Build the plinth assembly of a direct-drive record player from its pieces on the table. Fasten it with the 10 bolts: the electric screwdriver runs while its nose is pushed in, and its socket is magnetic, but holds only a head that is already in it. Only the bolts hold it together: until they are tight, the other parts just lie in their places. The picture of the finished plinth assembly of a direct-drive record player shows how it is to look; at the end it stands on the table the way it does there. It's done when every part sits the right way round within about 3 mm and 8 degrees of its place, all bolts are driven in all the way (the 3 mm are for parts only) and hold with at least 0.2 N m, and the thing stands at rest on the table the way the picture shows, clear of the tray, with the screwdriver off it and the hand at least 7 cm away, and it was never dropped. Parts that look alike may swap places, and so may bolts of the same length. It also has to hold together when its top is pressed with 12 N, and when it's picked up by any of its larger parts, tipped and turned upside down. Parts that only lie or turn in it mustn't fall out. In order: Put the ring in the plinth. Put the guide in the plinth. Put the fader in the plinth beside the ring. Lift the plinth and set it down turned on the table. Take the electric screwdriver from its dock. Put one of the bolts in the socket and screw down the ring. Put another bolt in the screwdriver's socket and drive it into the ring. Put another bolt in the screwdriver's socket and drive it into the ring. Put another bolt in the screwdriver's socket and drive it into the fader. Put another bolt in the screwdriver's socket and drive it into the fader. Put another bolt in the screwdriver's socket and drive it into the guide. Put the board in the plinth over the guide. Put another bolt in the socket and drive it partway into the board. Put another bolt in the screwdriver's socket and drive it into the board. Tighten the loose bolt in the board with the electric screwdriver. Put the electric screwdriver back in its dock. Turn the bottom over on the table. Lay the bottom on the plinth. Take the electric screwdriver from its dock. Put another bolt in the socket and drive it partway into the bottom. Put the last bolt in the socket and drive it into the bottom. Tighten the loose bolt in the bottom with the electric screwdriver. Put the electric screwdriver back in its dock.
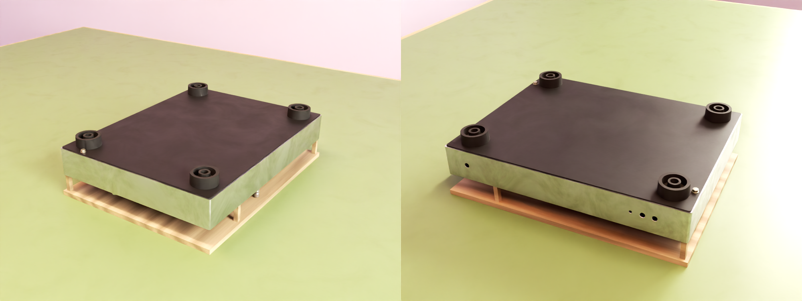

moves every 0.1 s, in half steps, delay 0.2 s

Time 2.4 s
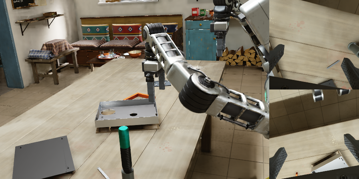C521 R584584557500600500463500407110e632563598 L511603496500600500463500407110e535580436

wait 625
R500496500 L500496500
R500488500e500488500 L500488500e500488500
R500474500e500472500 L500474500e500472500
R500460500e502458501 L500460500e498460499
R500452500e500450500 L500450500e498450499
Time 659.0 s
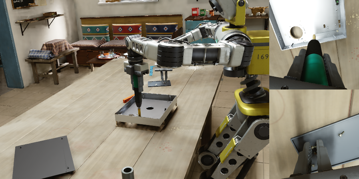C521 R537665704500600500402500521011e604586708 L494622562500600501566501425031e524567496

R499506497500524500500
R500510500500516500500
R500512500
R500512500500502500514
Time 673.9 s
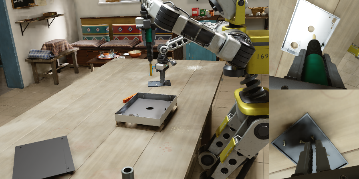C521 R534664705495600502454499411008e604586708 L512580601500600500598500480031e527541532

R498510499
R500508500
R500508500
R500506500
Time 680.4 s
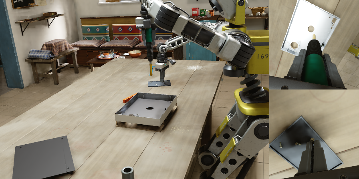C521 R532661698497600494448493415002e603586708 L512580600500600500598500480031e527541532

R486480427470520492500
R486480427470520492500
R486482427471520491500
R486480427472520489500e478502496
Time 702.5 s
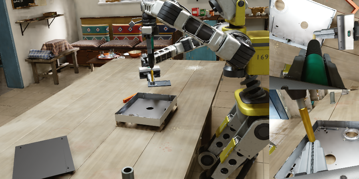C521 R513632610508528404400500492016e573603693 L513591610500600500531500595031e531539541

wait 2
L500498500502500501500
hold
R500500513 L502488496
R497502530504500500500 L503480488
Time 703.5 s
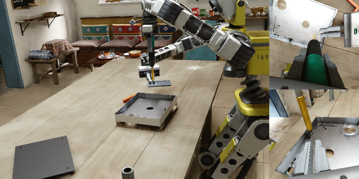C521 R513633616508535407400500491007e573599695 L515591606500600500531500595031e530537533

R500504504536500504500 L519542425
R500504504537500502500 L519544423
R499502506539500503500 L519546423
R499502506538500505500 L516544426
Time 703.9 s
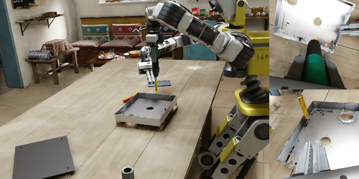C521 R513633617507559419400500491007e571591695 L518600589500600500531500595031e529539516

R501502507536500504500 L513548440
R501502507537500502500e478458490 L514550462
R499502506537500502500 L511544481e497512488
R498500508536498504500 L509532491
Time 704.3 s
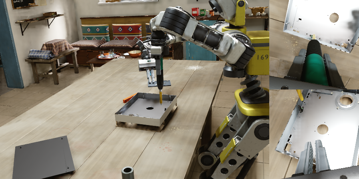C521 R513634618505579439400500492007e567583694 L521611575500600500530500595031e529544504

R500500509536498504500 L506520496
R500502509537500502500 L505516498
R498500508536500504500 L503508499
R498500508536500504500
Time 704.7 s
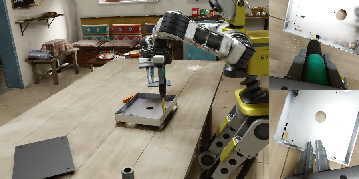C521 R513634620504591460400500491007e563577691 L523618573500600500531500595031e529545503

R497498510536500504500
R497496510534500503500
R501496507523500502500
R501498503513500502500
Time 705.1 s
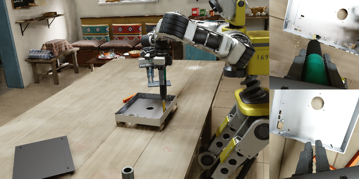C521 R512634622501599486400500491007e557570685 L523619573500600500531500595031e528545504

R501500503508500502500
R499500502506500501500
hold
hold
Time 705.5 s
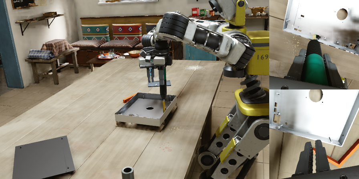C521 R512634623499600499400499491007e554567681 L523619573500600500531500595031e528545504

hold
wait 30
L502498501
L504500500
hold
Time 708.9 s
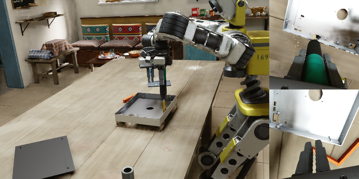C521 R512634623500600500400500491007e554567680 L523619573500600500530500595031e528545504

hold
L500500500
L500502500
hold
hold
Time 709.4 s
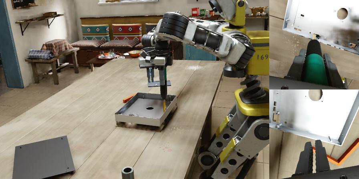C521 R512634623500600500400500491007e554567680 L524620573500600500531500595031e528545504

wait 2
L502498501
L504498502
L503498504
L500500504
L499500502
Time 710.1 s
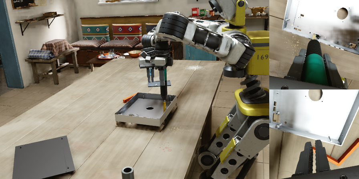C521 R512634623500600500400500491007e554567680 L524620573500600500531500595031e528545504

L498502499
hold
L501500498
hold
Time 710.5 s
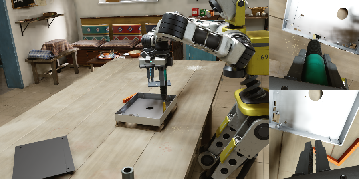C521 R512634623500600500400500491007e554567680 L524621573500600500531500595031e528546504

hold
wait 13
L500500500
L500502500
hold
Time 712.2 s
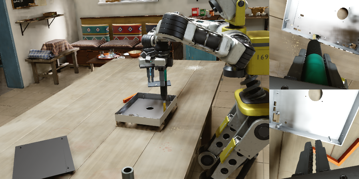C521 R512634623500600500400500491007e554567680 L524621573500600500531500595031e528546504

hold
hold
hold
hold
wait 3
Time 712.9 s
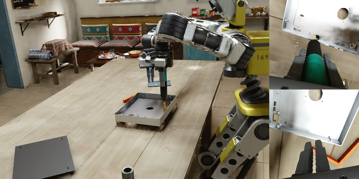C521 R512634623500600500400500491007e554567680 L524621573500600500531500595031e528546504

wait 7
L502500501
L500504500
L500506500
L500508500
R500500500 L500508500
L500508500
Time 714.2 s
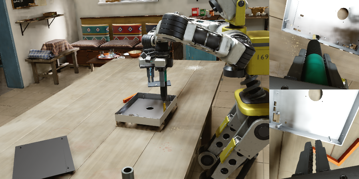C521 R512634623500600500400500491007e554567680 L524622573500600500531500595031e528546504

hold
hold
hold
L501508498
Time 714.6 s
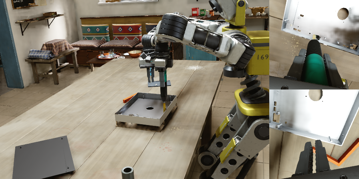C521 R512634623500600500400500491007e554567680 L524622573500600500531500595031e528546504

hold
hold
L500508500
L498508499
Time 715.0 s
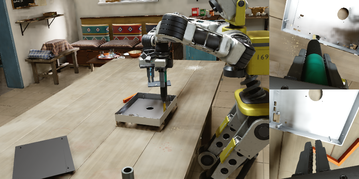C521 R512634623500600500400500491007e554567680 L524622573500600500531500595031e528546504

hold
hold
L500508500
hold
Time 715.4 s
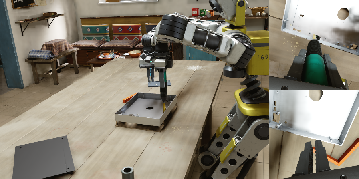C521 R512634623500600500400500491007e554567680 L524622573500600500531500595031e528547504

hold
L500508500
hold
hold
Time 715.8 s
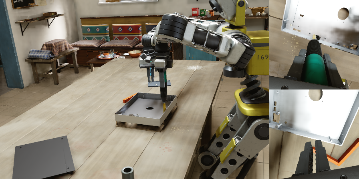C521 R512634623500600500400500491007e554567680 L524622573500600500531500595031e528547504

L500508500
hold
hold
L500508500
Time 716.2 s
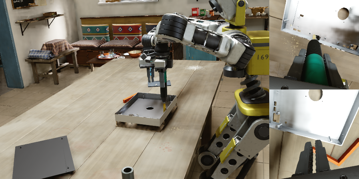C521 R512634623500600500400500491007e554567680 L524623573500600500531500595031e527547505

hold
hold
hold
hold
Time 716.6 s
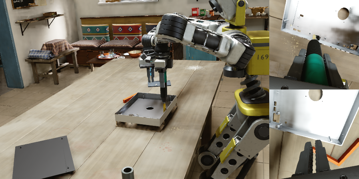C521 R512634623500600500400500491007e554567680 L524623573500600500531500595031e527547505

hold
hold
hold
hold
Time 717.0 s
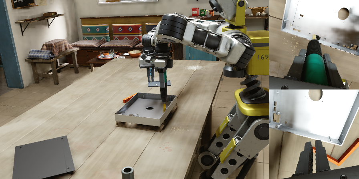C521 R512634623500600500400500491007e554567680 L524623573500600500531500595031e527547505

hold
hold
hold
hold
